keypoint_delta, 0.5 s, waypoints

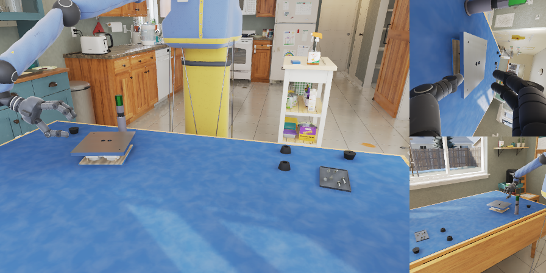R -551 389 1083, 90 44 0, 44 -90 0, 62, tips 0 -43 177, 15 41 178, -15 41 178. Base. Camera 522, 0 38 93, 100 0 0

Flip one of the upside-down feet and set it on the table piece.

R502471578425554512468588449t500500500i500500500m500500500 B500500500
